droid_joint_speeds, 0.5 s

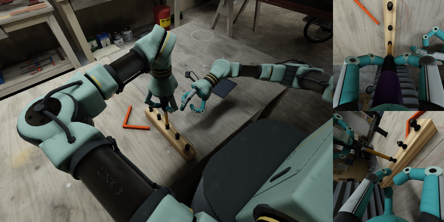R joints 47 45 -59 99 -76 58 -83, 467 -57 127, -1 93 -37, 0 -37 -93, 10, tips 0 0 147, 17 10 109, -16 10 108. L joints 94 19 -87 101 -123 114 -16, 467 37 209, 0 0 -100, 50 -87 0, 24, tips 0 22 132, 16 -9 132, -17 -10 132. Torso joints 337. Base. Camera 151 245 661, 51 -35 -78, -61 -79 -5

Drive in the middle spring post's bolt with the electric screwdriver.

[0.00, 0.00, 0.00, 0.00, 0.00, 0.00, 0.00, 0.93, 0.000, 0.000, 0.000, 0.000, 0.000, 0.000, 0.000, 0.000, 0.000, 0.00, 0.00, 0.00, 0.00, 0.00, 0.00, 0.00, 0.94, 0.000, 0.000, 0.000, 0.000, 0.000, 0.000, -0.003, 0.002, 0.002, 0.000, 0.000, 0.000, 0.000]
